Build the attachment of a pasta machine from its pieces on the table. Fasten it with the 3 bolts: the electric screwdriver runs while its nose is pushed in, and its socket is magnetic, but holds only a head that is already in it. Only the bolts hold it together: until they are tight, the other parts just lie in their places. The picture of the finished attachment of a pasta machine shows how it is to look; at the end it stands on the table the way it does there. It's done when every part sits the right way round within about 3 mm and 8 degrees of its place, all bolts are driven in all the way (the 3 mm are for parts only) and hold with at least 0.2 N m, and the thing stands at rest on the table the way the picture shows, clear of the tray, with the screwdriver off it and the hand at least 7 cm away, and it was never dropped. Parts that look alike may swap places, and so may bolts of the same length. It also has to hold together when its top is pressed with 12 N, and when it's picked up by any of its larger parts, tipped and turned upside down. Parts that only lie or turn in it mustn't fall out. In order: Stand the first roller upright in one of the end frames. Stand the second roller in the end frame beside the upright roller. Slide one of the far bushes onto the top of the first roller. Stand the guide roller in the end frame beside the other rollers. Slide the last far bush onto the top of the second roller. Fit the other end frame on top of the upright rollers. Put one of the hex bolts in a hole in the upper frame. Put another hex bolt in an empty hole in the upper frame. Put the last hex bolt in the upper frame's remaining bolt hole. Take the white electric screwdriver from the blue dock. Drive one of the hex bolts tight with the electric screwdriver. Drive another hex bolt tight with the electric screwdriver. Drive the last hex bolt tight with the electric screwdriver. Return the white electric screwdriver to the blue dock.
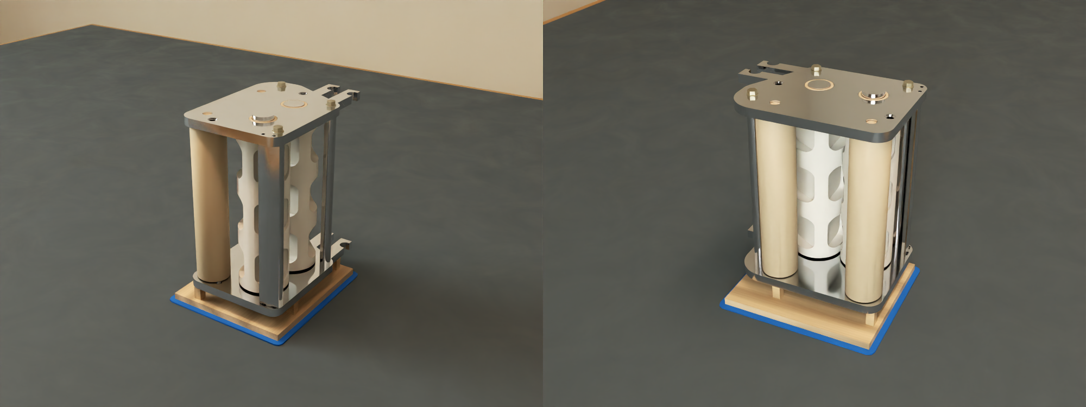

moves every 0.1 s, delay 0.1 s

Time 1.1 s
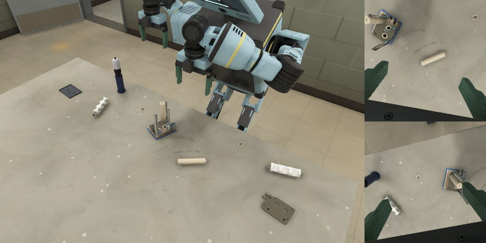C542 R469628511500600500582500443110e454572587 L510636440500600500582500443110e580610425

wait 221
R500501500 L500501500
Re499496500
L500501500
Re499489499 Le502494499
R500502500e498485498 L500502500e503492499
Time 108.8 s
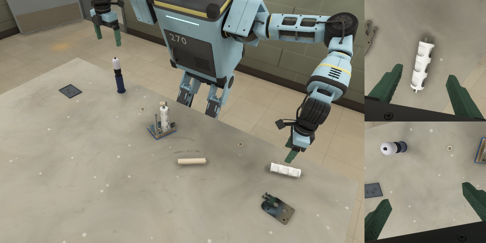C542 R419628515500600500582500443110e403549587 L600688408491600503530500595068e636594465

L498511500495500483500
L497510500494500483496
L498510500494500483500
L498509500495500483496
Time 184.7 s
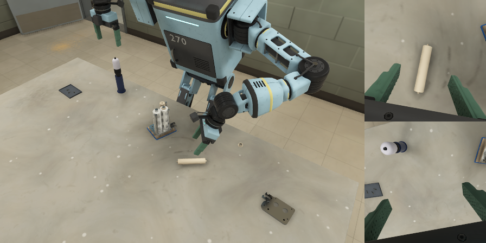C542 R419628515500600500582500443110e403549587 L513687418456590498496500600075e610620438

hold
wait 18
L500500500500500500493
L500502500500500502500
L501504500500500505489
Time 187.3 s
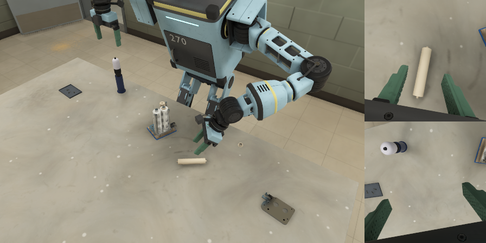C542 R419628515500600500582500443110e403549587 L513691418443582498496500600052e615621442

L503514502500500517500
L503513501499500515500
L503512501499500514495
L502511501499500513500
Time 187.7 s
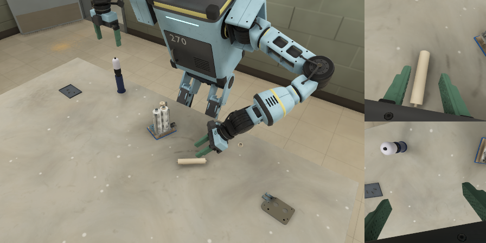C542 R419628515500600500582500443110e403549587 L515697419427568497496500600044e618623445

L502510500499500512500
L501510500499500511500
L500512501499500511500
L498514501499500511500
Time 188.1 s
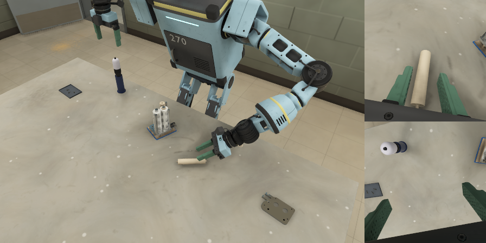C542 R419628515500600500582500443110e403549587 L516702418416554496496500600039e620630449

L497516501500500508500
L495515500500500504500
L493512500
L494510500
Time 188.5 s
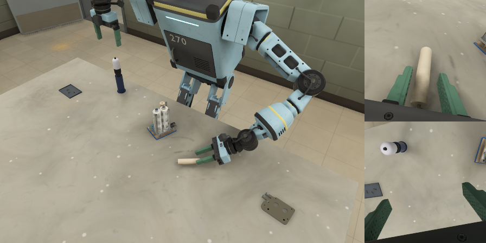C542 R419628515500600500582500443110e403549587 L514708419410544496496500600039e619641453

L495507500
L498506500
L499504500
L499502500
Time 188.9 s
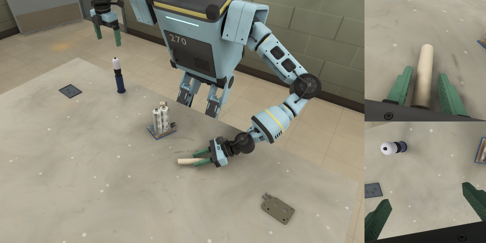C542 R419628515500600500582500443110e403549587 L512711419410544496496500600039e617644453

hold
hold
L500500500500500500461
hold
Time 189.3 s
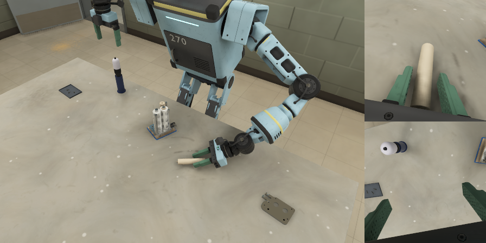C542 R419628515500600500582500443110e403549587 L512712419410544496496500600039e617645453

hold
hold
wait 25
L500497500
L500493500
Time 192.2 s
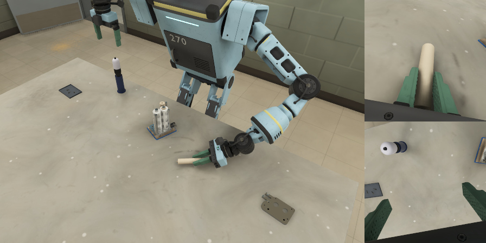C542 R419628515500600500582500443110e403549587 L512712419410544496496500600023e617645453

L500486500500500499500
L499479502500500498500
L497471504500500496500
L495468507500500495500
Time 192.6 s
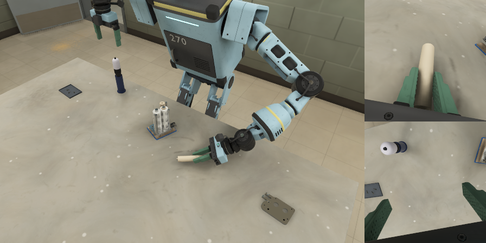C542 R419628515500600500582500443110e403549587 L512706419411546496496501600023e618640452

L495471507500500494500e502470490
L495476507500500494500
L494478506500500495500
L494479506500500495500
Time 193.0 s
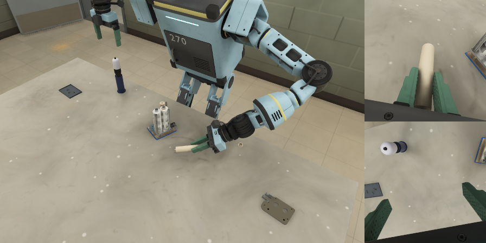C542 R419628515500600500582500443110e403549587 L510694422415553496496501600023e619626447

L494479507500501494500
L493478507500500493500
L493479507501500493500
L492477509501500492500
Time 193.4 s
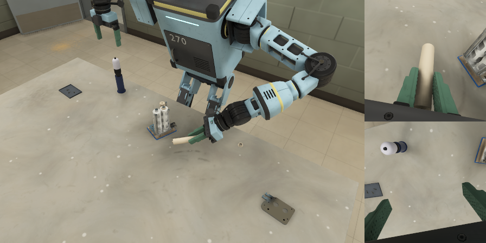C542 R419628515500600500582500443110e403549587 L507685425420560496497502600023e619619444

L489471514500500488500
L485466519500500485500
L484466522500500483500
L483470524500500482500
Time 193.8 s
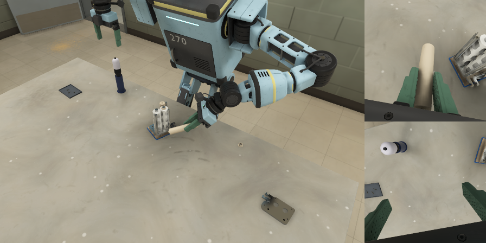C542 R419628515500600500582500443110e403549587 L502673431431572497497501600023e615616441

L482475524500501482500
L481478525500501482500
L481482525501501482500
L481485524501501481500
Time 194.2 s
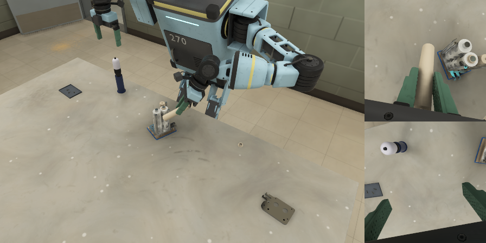C542 R419628515500600500582500443110e403549587 L495661441452588497498502600023e597613431

L482487524500501481500
L483489525500501482500
L483492525500501482500
L483495524501500482500e440483503
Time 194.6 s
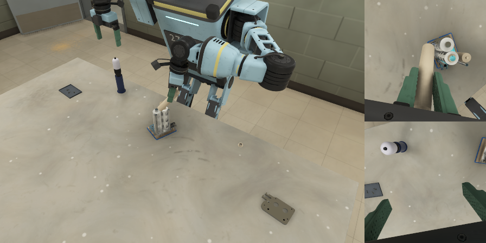C542 R419628515500600500582500443110e403549587 L487655452478598498500502600023e570608424

L483497523501500482500
L485498521500501483500
L487499519500501484500
L490499515501500487500
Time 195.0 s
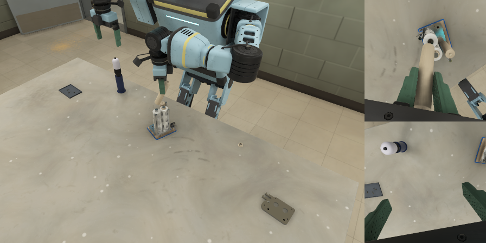C542 R419628515500600500582500443110e403548587 L480654462505600499501501600023e545602427

L493500510501500491500
L496501505500500495500
L498500502
hold
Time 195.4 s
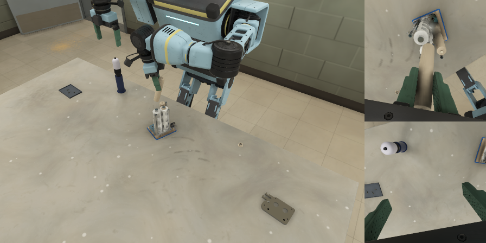C542 R419628515500600500582500443110e403548587 L477654466520598500501500600023e534601431

hold
hold
hold
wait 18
L497500500500500498500e495495502
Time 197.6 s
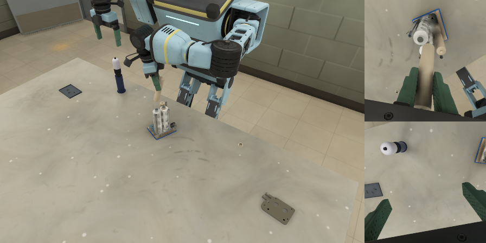C542 R419628515500600500582500443110e403549587 L476654467520598500501500600023e533601431

L493500500500500496500e488491506
L486499500500501492500e477488512
L480499501500501489500e468485519
L479504502500500488500e464488523
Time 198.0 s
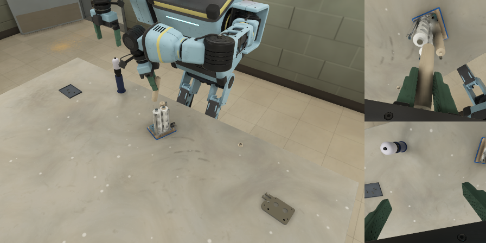C542 R419628515500600500582500443110e403549587 L472654467529596500502500600023e528597433

L479507503500500489500e465492525
L485516503500500491500e473498520
L492523501499500495500
L497530500
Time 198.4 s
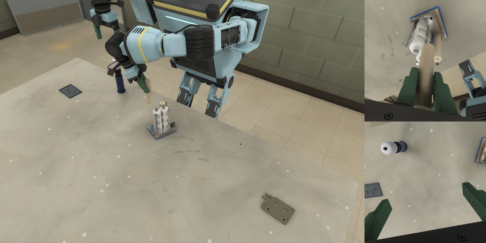C542 R419628515500600500582500443110e403549587 L465659468543590500502499600023e514594443

L498533500500500500500
L499539501
L499540501
L500537500
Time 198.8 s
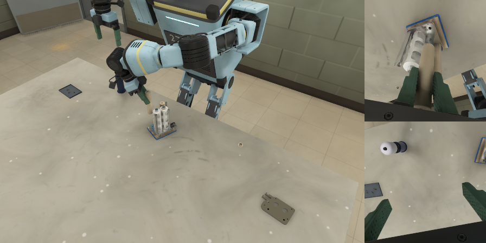C542 R419628515500600500582500443110e403549587 L464674468544590500502499600023e510602445

L502533500
L502526500e498512503
L502520499
L501513499
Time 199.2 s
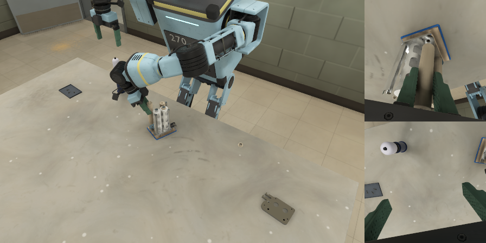C542 R419627515500600500582500443110e403549587 L464687468544590500502500600023e509611446

L502508499
L501502499
hold
hold
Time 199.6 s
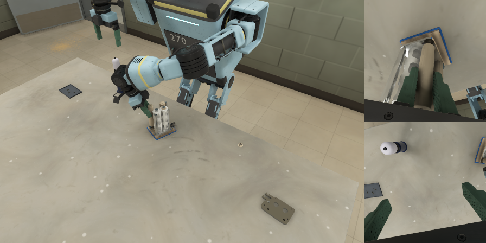C542 R419628515500600500582500443110e403549587 L465690467544590500502500600023e509612446

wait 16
L500501500
L500502500
L500503499
L500505499
L500506499
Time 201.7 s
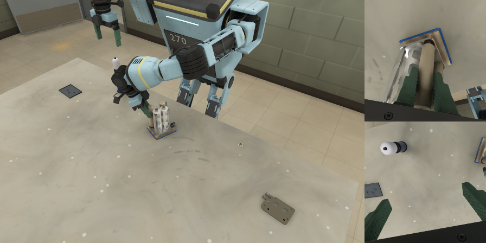C542 R419628515500600500582500443110e403549587 L465691467544590500502500600023e509613446

L500505500
L500504499499500500500
L500504499
L500500500500500500500
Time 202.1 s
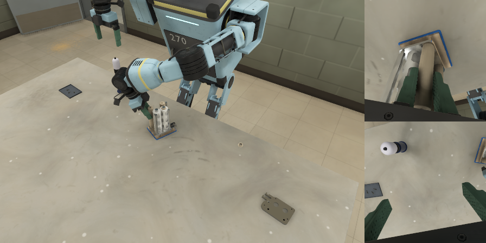C542 R419628515500600500582500443110e403549587 L465693467544590500502499600023e509614446

L500500499
hold
hold
hold
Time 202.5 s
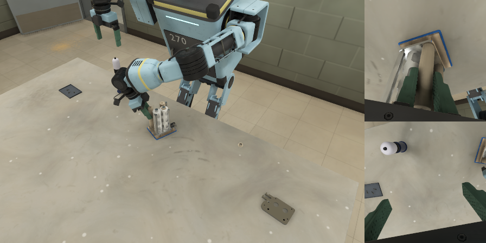C542 R419628515500600500582500443110e403549587 L465693467544590500502499600023e509614446

hold
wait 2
L500500499499500500514
L500500499499500500507
hold
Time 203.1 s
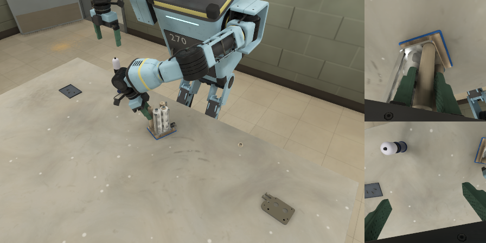C542 R419628515500600500582500443110e403549587 L465693467544590500501499600034e509614446

hold
L500499501
L499496501
L497490500500500500510
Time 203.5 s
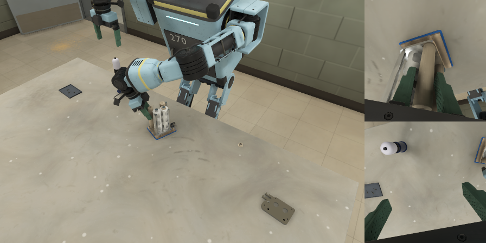C542 R419628515500600500582500443110e403549587 L465692467544590500502500600030e509614446

L496484500
L495477500500500500523
L494470501
L494466501
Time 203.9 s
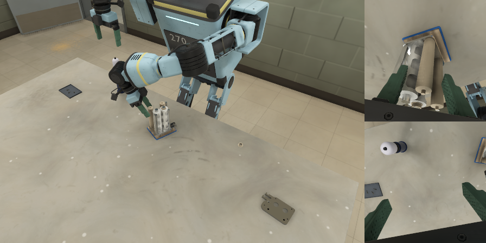C542 R419628515500600500582500443110e403549587 L463684467544590500502500600055e508610446

L496465501
L498471500500500500500
L498479499
L499488500
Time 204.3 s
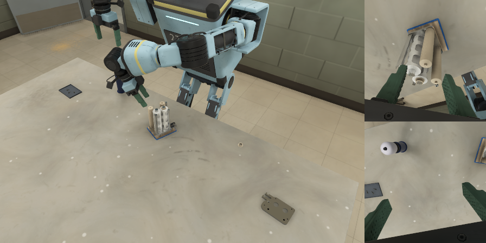C542 R419628515500600500582500443110e403549587 L462671467544590499502500600055e509603446

hold
hold
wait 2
L500500500
hold
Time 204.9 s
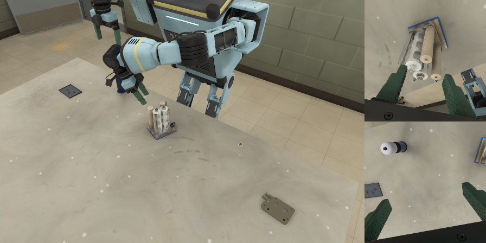C542 R419628515500600500582500443110e403549587 L461669467544590499502500600055e509601446

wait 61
L501500500500500500503
L505500498499499501500
L512500496499498502500
L521500494498496503500
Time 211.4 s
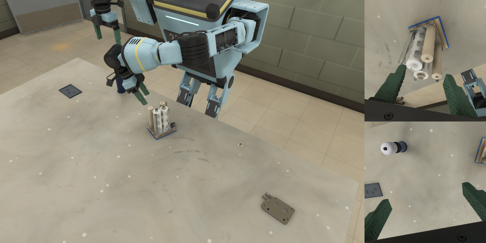C542 R419628515500600500582500443110e403549587 L463669467543590499501501600058e510601445

L530501492498494504504
L538502490498492506500
L544503489497492506500
L546503489497492506500e548490478
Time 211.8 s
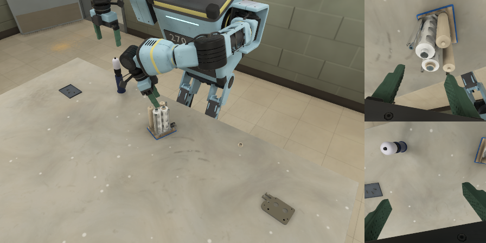C542 R419628515500600500582500443110e403549587 L477669463536593500491504600062e523598436

L546503488498492506504
L547504487498492505500
L548507487498492505500
L547508487498492505500
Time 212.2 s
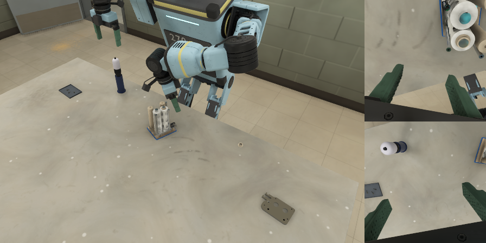C542 R419628515500600500582500443110e403549587 L497671458528596500479506598066e545595428

L546508489498492505504
L546509490498492505500e558502499
L545510490499493505500
L544512490499493505500
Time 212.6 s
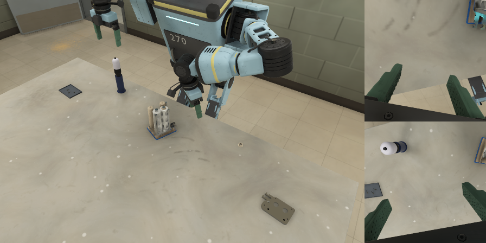C542 R419628515500600500582500443110e403549587 L520676453519598500465506594070e577597426

L544514490499492505500
L544518491499492505500
L544520491499492505500
L542521491499493505500
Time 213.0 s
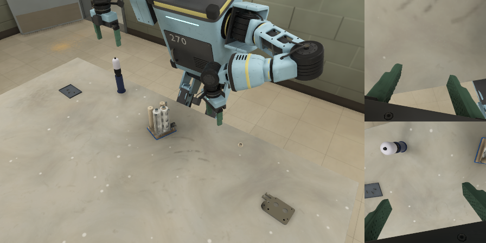C542 R419628515500600500582500443110e403549587 L536682449512599501456505589070e598602431

L541522491499493504500
L539525490499493504500
L536529490500493505500
L530529492500494504500
